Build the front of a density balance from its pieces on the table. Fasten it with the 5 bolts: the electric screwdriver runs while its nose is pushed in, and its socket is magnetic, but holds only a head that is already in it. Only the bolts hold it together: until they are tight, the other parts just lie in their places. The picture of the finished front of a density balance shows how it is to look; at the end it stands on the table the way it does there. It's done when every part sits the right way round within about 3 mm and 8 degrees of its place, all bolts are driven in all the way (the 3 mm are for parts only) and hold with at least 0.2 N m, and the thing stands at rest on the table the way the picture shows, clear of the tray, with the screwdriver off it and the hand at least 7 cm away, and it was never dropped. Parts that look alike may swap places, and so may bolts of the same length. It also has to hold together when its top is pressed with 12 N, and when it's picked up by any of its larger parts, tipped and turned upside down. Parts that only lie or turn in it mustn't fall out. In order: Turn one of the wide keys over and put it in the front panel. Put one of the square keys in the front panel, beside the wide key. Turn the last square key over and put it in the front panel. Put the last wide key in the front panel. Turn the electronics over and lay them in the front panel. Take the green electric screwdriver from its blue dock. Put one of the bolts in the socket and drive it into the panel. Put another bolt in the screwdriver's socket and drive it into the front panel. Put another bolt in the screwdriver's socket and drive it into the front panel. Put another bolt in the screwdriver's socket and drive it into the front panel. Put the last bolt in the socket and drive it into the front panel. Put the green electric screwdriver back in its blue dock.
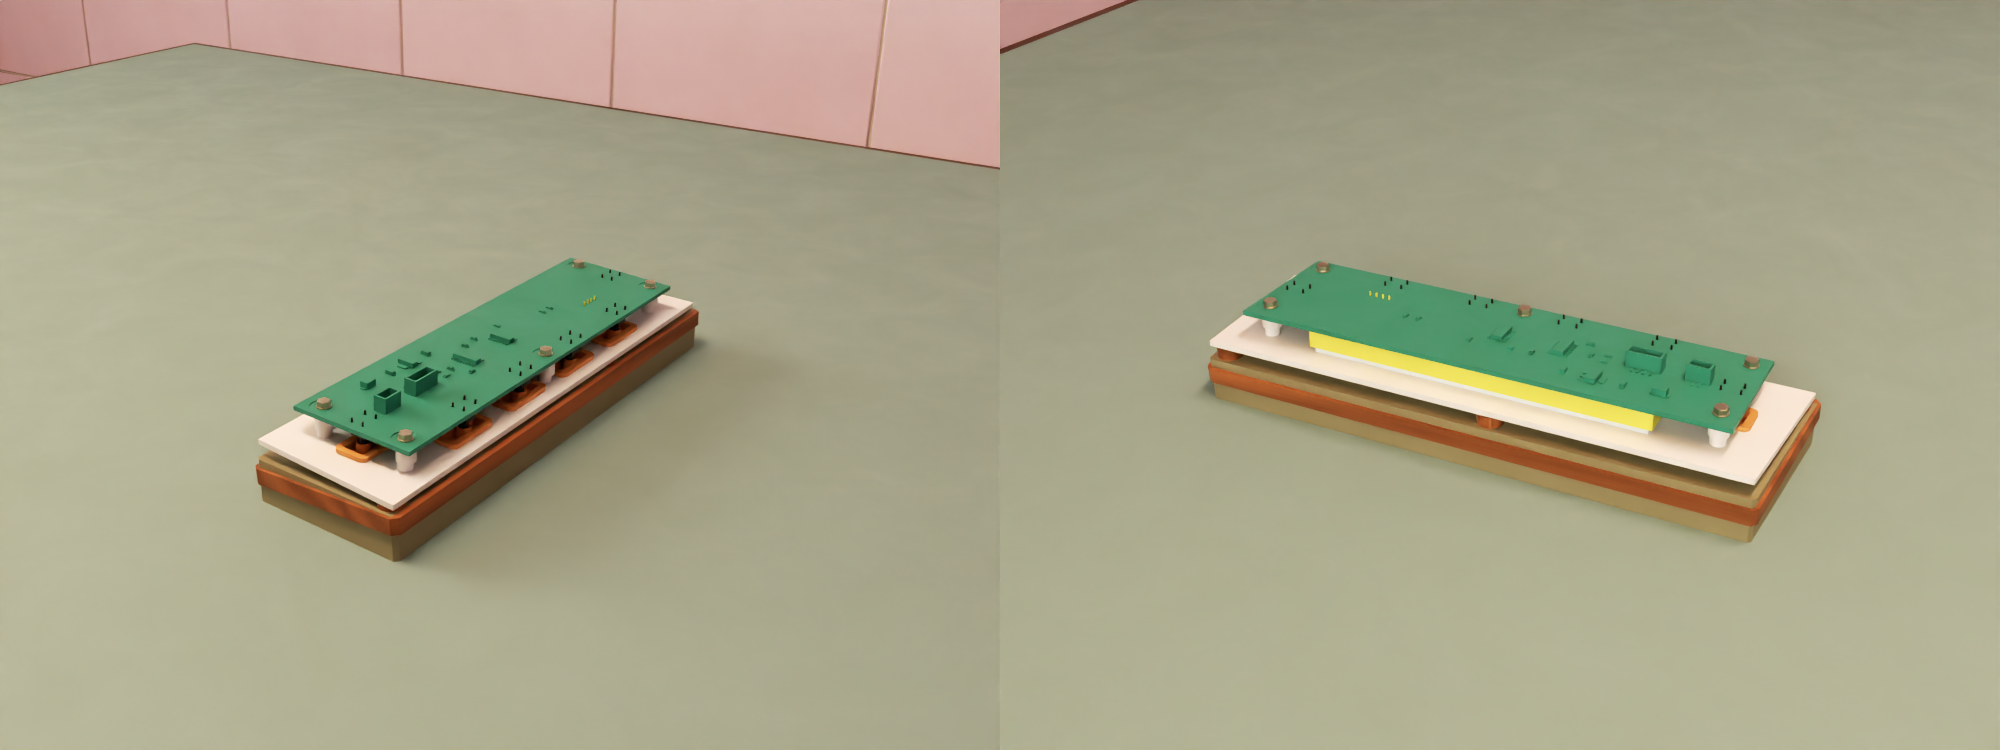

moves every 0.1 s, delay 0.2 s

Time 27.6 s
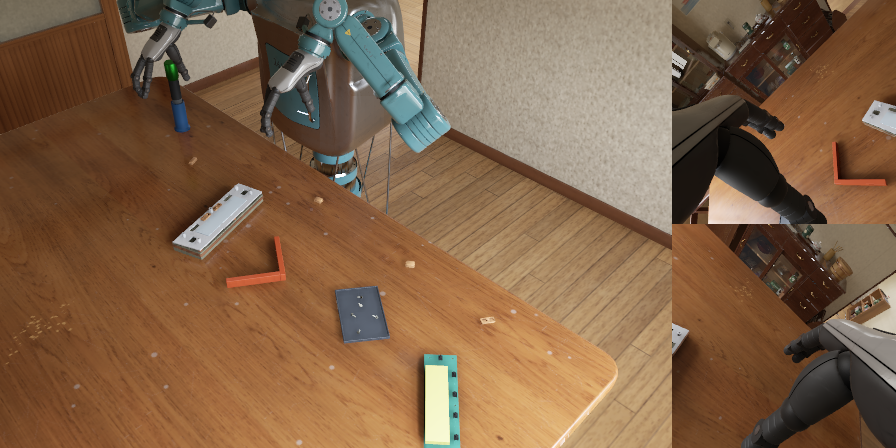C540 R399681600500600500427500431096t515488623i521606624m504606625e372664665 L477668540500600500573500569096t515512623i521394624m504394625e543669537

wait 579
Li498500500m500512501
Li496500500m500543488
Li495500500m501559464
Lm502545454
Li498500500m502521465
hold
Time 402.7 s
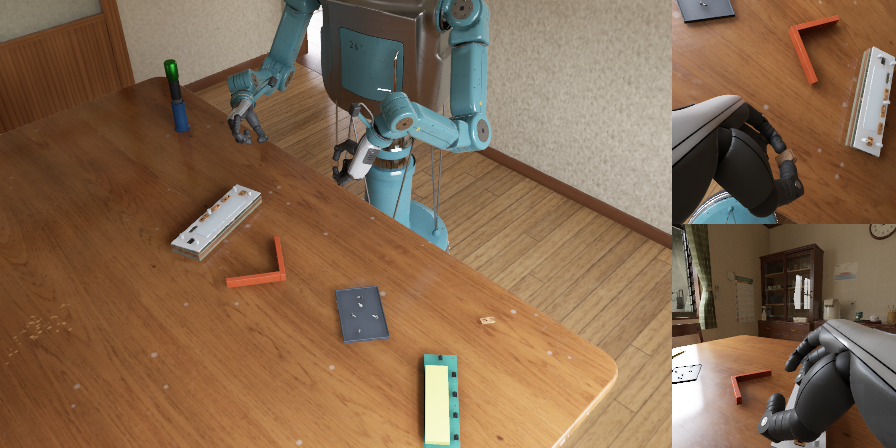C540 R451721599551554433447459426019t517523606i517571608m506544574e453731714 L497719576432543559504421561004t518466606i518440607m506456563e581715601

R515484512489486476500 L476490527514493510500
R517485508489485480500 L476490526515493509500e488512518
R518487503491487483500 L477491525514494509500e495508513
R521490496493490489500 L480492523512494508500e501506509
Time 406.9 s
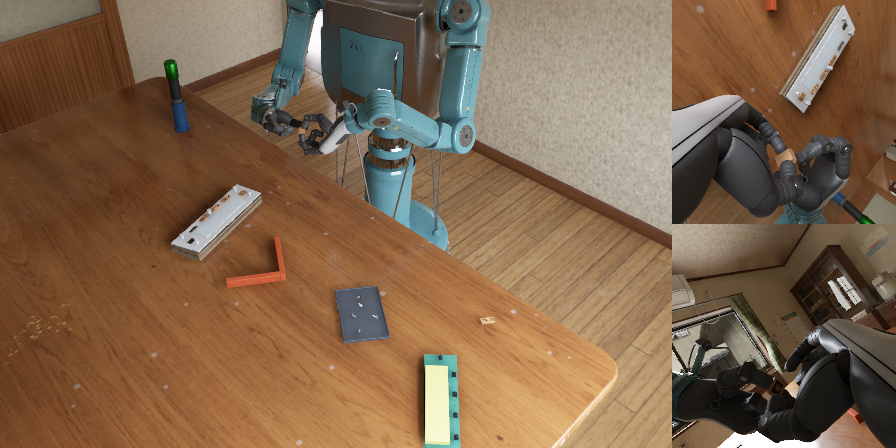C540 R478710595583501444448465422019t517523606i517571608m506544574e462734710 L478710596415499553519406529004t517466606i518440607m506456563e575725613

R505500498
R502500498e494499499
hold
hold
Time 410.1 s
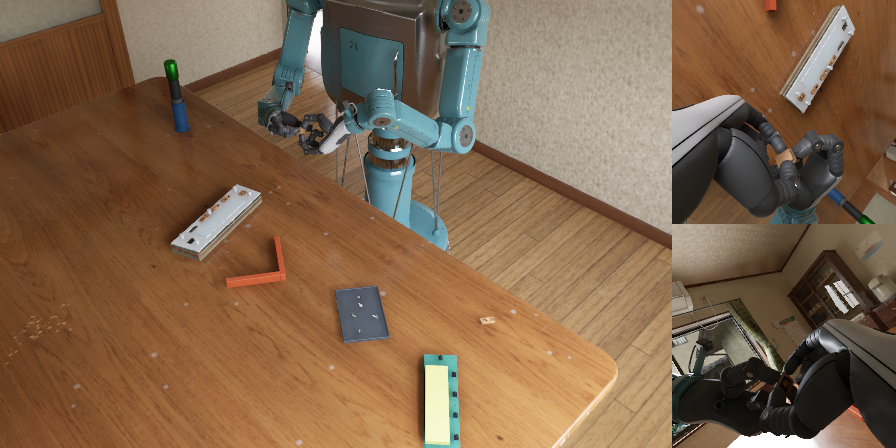C540 R481710594582498442445465424011t518528606i518564608m506544574e462734709 L478710596415499553519406529004t517466606i518440607m506456563e575725613

Rt500500499i500499499
R501500500t500502499i500497498m500500498
Rt500503499i501496498m500500497
Rt500503499m500500497
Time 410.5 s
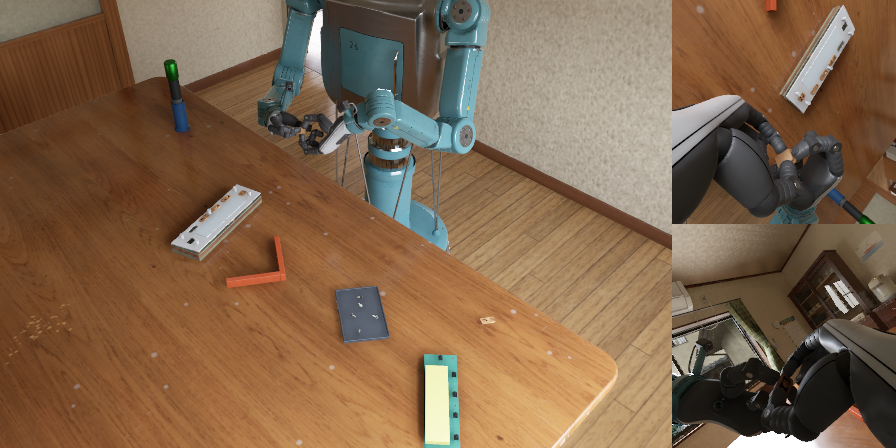C540 R481710594582498442445465424009t518529606i518562608m506544574e462734709 L478710596415499553519406529004t517466606i518440607m506456563e575725613

Rt500503499i501495498m500500497
Rm500500497
Rm500500497
Rm500500497
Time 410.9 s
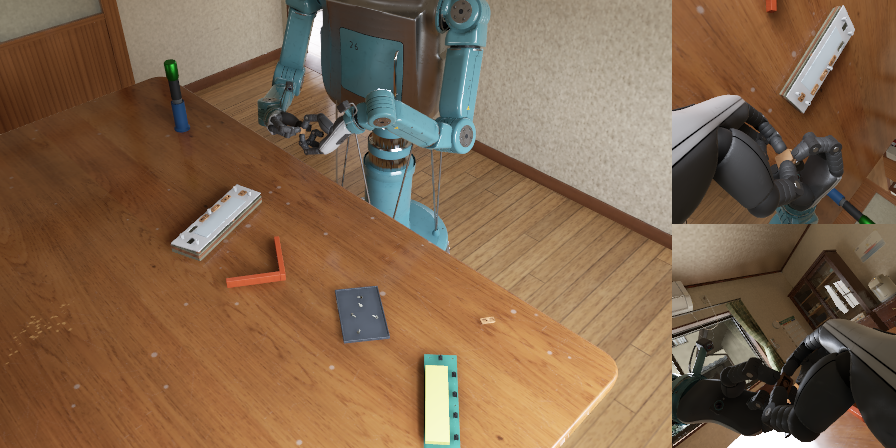C540 R481710594582498442445465424007t518531606i518562608m506544570e462734709 L478710596415499553519406529004t517466606i518440607m506456563e575725613

Rm500500497
Rm500500497
Rm500500497 Lt501497498i501503498
Rt500501499m500501498 Lm500500501
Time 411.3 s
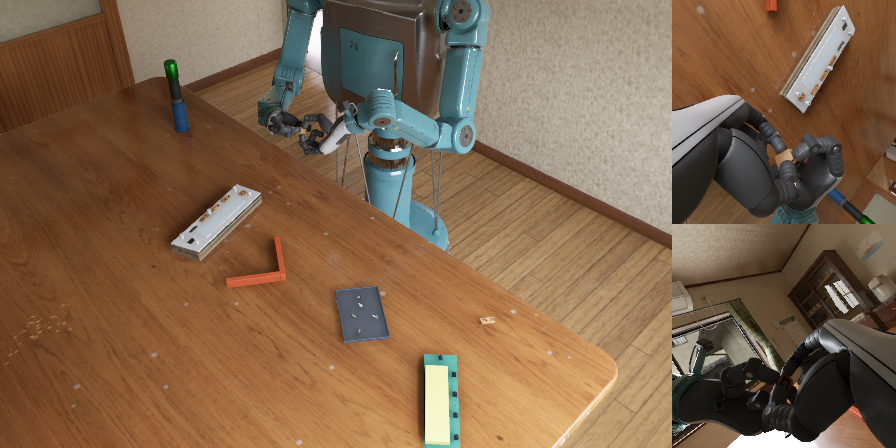C540 R481710594582498442445465424006t518531606i518562608m506544566e462734709 L478710596415499553519406529004t517466606i518440607m506456563e575725613

Lt500498499i500501499
Rm500500501 Lt499500500i500500501m500500499
Lt500501500i500499500m500500499
Ri500496499 Lt500502500i500498500
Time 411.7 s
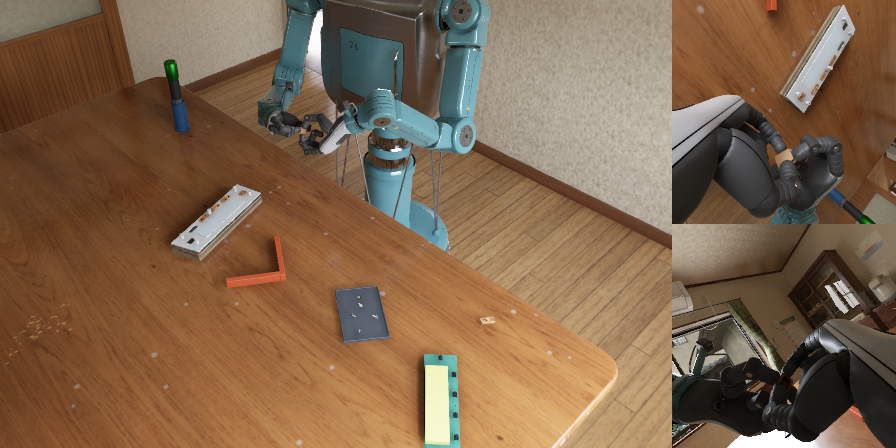C540 R481710594582498442445465424006t518531606i518561607m506545564e462734709 L478710596415499553519406529004t517467606i518440607m506456564e575725613

Lt500503500i499497500
Ri500498500 Lt500506501i499495500m500501503
Lt500508501i499492500m500500506
Lm500500507
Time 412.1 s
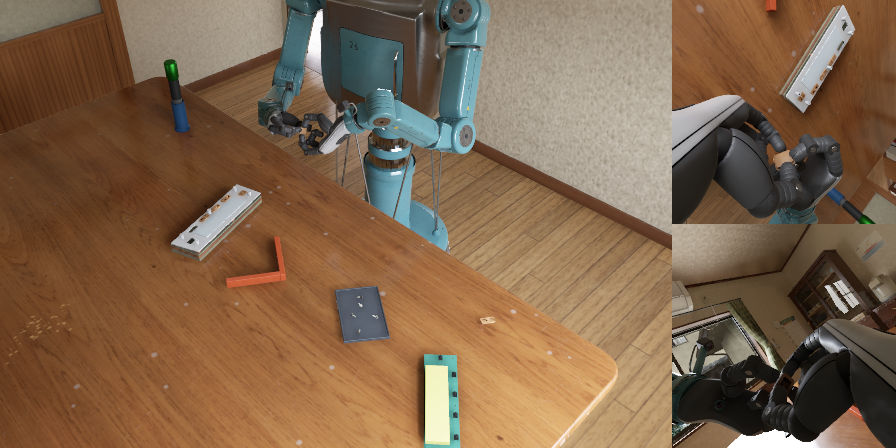C540 R481710594582498442445465424006t518531606i518560607m506544565e462734709 L477710596415499553519406529008t517469606i518437607m506456563e575725613

Lt500503500m500500506
Lm500500505
Lm500500504
Lm500500503
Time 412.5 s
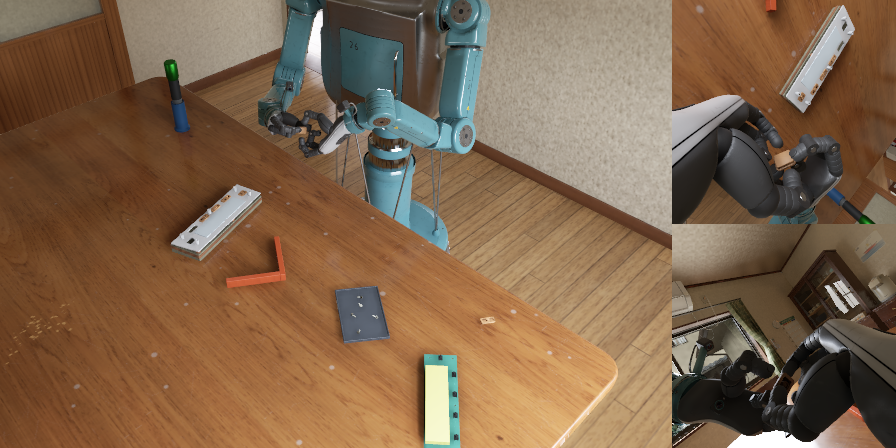C540 R481710594582498442445465424006t518531606i518560607m506544565e462734709 L477710596415499553519406529018t517476607i517430607m506456571e575725613

hold
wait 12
R495501501501500502500 L501500499
R485503504505500505500 L503500498
R475506508509501509500 L505501497
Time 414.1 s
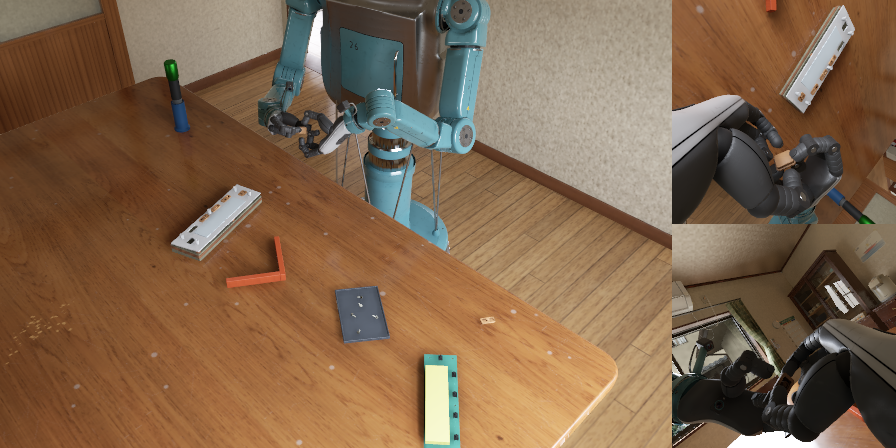C540 R481710594582498442445465424006t518531606i518560607m506544565e462734709 L478710596415499553519406529018t517476607i517430607m506456574e575725613

R469508510511501511500 L508501495
R466508511512501512500e450475515 L513501493
R465509511513501513500 L518501490
R464509511514502513500t500502498 L522501488498501499500
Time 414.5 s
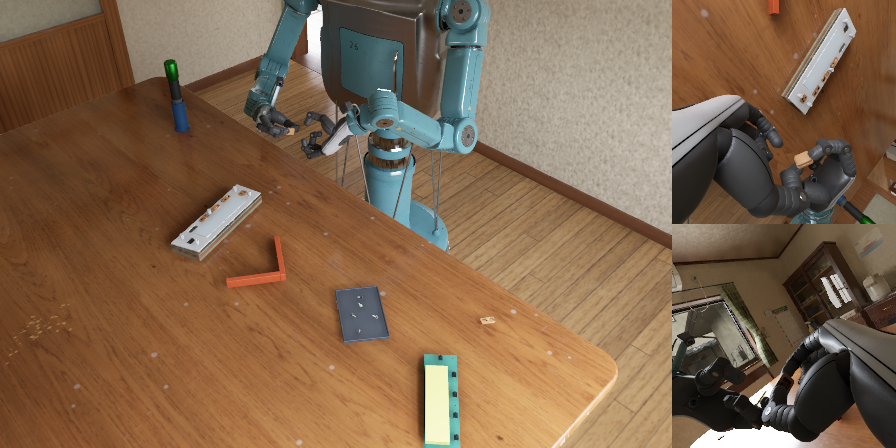C540 R472713596580514442448468421006t518531606i518560607m506544565e447728713 L480710595415499553519406529018t517476607i517430607m506456574e576725613

R464509511514502513500t501504498i501496499m500501499 L527499485494504498500
R464509510513502513500 L532498483490508497500
R464509509513501513500t500503499i501495498m500501498 L535497483484512496500
R465510509514501513500 L536497484479515495500
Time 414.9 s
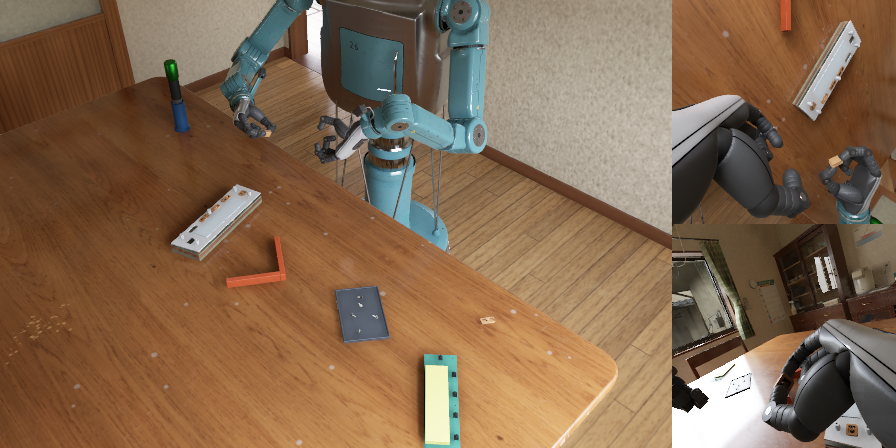C540 R456717601574540446452474416005t518532605i518559607m506544565e432719718 L489710590417503555518407532018t517476607i517430607m506456574e583724611

R466510510514501513500t499503499 L535496484476517494500
R466510510513502514500t500503499i500497499 L535495484475517493500
R465510509513502514500t500504499 L537495485475517493500
R465510509513501513500 L539497486476517494500
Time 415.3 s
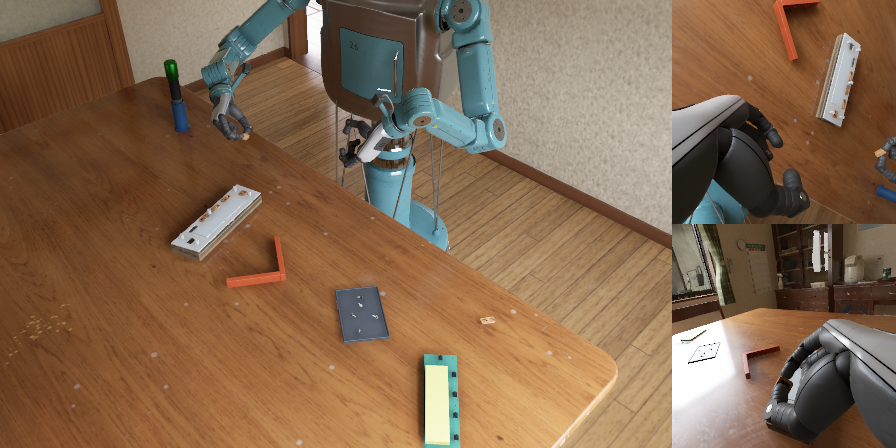C540 R441723605563563455455482413003t518533606i519557606m506545563e423710720 L505710584430526566520418554018t517476607i517430607m506456574e593716603

R465511510514501513500i501497499 L540499486476517494500
R465512510514502513500t501504498 L539503486476517493500
R466512509513502513500 L536506486475518493500
R465511509513501514500i500497500 L535508486475518493500
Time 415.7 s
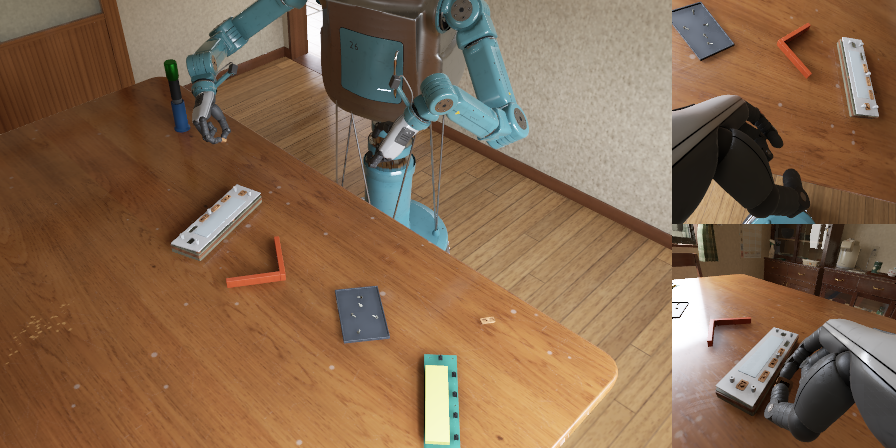C540 R425728610547582467456490411001t517534606i519556607m506545563e418703719 L522710578451557566529439574018t517476607i517430607m506456574e604708598

R466512510514501514500t501504498 L535511487476517493500
R466512509513502513500 L535512488476517494500
R466512508513502513500 L534512489475517494500
R469510507513501512500t501505497i501496498 L533511489475517493500
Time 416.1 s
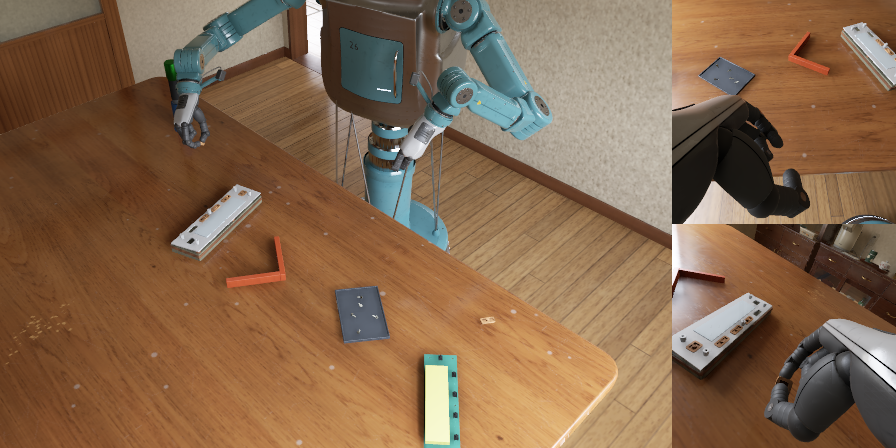C540 R409733614529594484455498411001t518534606i519556608m506545563e415699715 L539714571474583550544464582018t517476607i517430607m506456574e617702600

R473508507511501511500 L533511489475517493500
R481506505508501508500 L531511490477516494500e528494526
R492503502i500496499 L528511491481514495500
R498501500 L521509493486510496500
